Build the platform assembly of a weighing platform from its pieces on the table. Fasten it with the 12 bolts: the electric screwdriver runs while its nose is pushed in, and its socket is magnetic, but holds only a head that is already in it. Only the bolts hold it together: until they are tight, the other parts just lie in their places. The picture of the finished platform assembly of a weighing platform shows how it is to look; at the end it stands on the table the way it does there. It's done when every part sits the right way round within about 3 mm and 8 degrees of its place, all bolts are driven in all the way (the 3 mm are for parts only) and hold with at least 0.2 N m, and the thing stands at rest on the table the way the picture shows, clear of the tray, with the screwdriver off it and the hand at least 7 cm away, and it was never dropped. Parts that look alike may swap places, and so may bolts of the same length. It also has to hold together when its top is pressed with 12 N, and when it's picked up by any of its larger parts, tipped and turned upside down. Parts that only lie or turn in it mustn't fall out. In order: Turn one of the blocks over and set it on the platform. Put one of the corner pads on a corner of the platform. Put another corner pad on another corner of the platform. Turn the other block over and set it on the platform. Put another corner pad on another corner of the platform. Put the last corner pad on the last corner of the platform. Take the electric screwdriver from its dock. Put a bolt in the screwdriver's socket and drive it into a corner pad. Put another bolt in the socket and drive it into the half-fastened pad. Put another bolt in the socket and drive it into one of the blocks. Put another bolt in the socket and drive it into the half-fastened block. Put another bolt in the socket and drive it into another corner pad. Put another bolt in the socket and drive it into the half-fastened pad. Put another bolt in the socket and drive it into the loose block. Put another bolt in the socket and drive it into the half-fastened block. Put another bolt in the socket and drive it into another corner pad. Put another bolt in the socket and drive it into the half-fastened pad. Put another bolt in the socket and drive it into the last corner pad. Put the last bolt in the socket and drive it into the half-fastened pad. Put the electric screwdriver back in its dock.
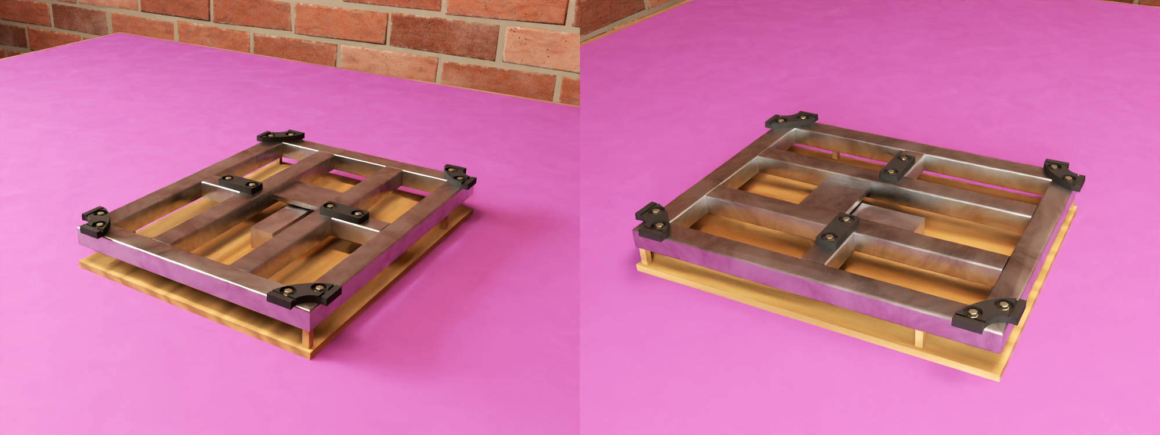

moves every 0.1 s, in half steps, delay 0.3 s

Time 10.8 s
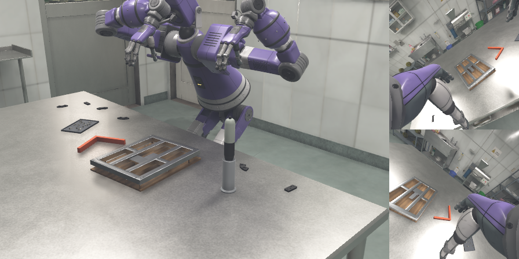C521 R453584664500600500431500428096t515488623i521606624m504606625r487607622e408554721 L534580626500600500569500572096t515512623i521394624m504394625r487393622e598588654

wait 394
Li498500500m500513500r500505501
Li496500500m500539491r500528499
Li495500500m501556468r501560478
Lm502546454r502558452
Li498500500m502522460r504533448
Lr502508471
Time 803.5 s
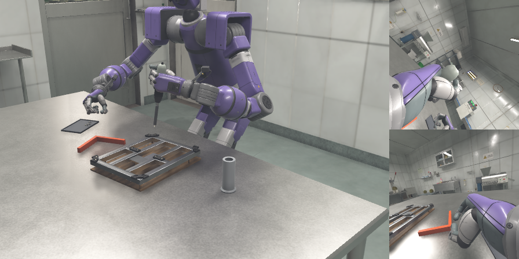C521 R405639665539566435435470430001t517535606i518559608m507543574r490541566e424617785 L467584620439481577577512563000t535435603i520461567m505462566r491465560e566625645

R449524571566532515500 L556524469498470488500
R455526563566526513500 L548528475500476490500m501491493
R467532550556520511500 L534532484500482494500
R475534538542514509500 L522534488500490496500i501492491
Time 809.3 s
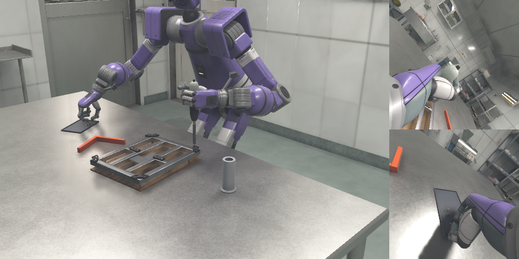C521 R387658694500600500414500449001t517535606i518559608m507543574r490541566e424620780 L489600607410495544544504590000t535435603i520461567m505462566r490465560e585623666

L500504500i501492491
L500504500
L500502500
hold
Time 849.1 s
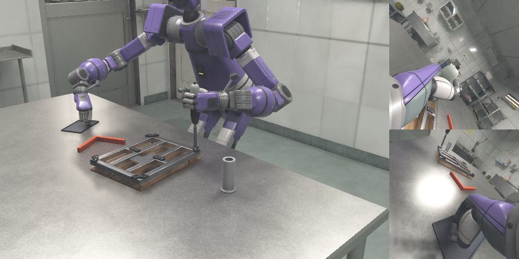C521 R387659687502600495534495406001t517535606i518559608m506544574r490541566e408606776 L489600602409496541541504591000t535435602i520461566m505462566r490465560e586622663

Lm501491492
Rt500504500i500496500
Rt500505500
Rt500505500i500495500 Li501492491r499491492
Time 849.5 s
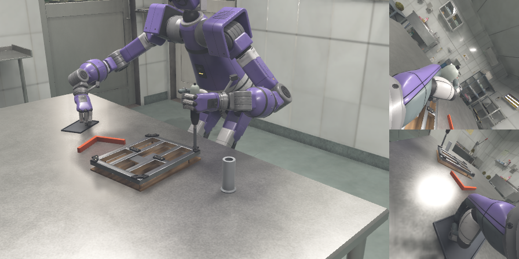C521 R387660687502600495534495406001t517535606i518559608m506544574r490541566e409606776 L489601602409496541541504591000t535435602i521461566m505462566r490465560e586622663

Rt500503500i500495500
Rt500502500i501495499
Rt500503500i501495499
Rt500500499i500498499m500500499r500500499 L500500500
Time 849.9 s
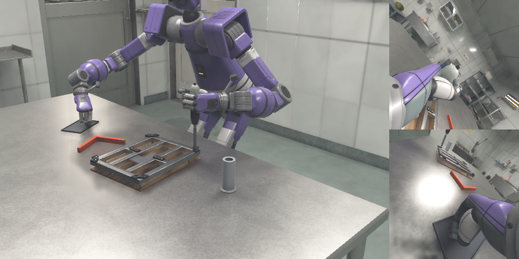C521 R387660686502600495534494406000t517539606i518557608m506544574r490541566e409606776 L489601602409496541541504591000t535435602i521461566m506462566r490465560e586622663

Rm500500498r500500498 Lm499491492
Rm500500497 Li500492491
Rt500501499r500500498
R500492502 L500502502
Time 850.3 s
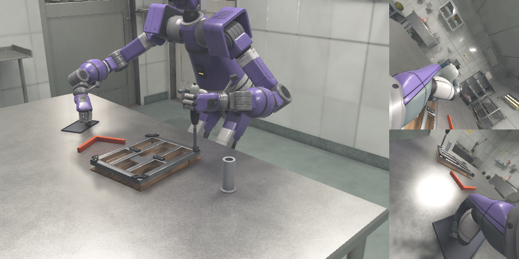C521 R387660686502600495533494406000t517541607i519554608m506543574r490541566e409606776 L489601602409496541541504591000t535435602i521461566m506462566r490465560e585622663

R502476500m500500499 L500508502
R508452492498496504500 L498512502
R518434480496492510500 L496514502i501492491r500491493
R531434460494486516500 L496514502
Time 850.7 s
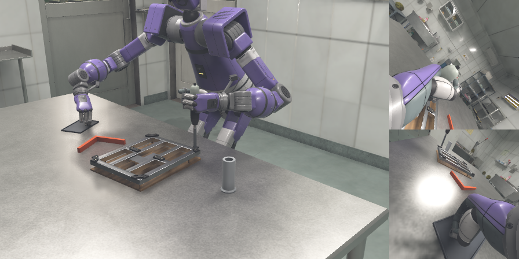C521 R387659687502600495533495406000t517540606i519553608m506544571r490541563e408606776 L489601602409496541541504591000t535435602i520461566m505462566r490465560e585622663

R549444439492480522500 L498512500
R563460427486472528500 Lm501491492
R567474425482466534500
R567484425476462536500 Li501492491
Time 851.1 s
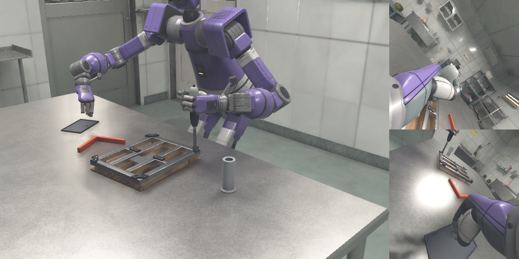C521 R391647682495600493539495408000t517540606i519553608m506544571r490541563e406603775 L488603602409497541541505591000t535435602i520461566m505462566r491465560e585623664

R569488421472460536500t501501500 Lr499491493
R567490423470462534500
R565490423466462532500
R561490427466462528500 Lm499491492
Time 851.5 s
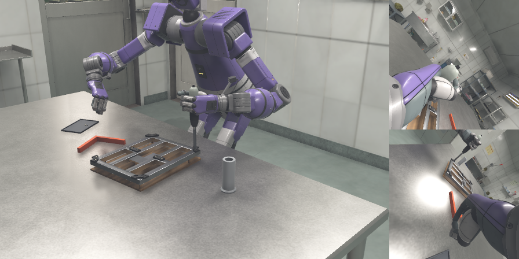C521 R404640665475594476561497421000t517540606i519553608m506544571r490541563e406607766 L488603602409498541541505591000t535435602i520461566m506462566r491465560e585623663

R559492431466462526500
R551494439468468520500
R543496445472474514500 L500508500
R533496458480482508500
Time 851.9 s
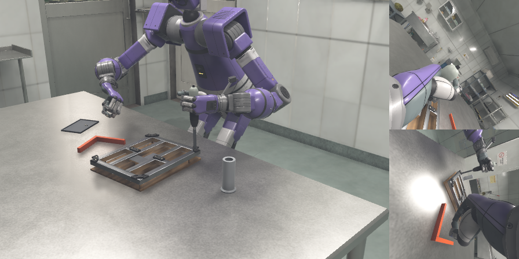C521 R418637647464577447582499443000t518540606i519553608m506544570r490541563e409613756 L488603602409498541541505591000t535435602i520461566m506462566r491465560e585623663

R528496468488488506500
R518498480494494504500 L500508498
hold
L500508500m500491493
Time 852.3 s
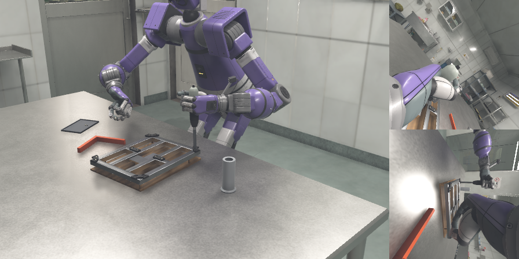C521 R428635635469560426592499461000t518540606i519553608m506544570r490541563e412617750 L488604602409498541541505591000t535435602i520461566m505462566r491465560e585623664

R500500500
Lr498491493
hold
hold
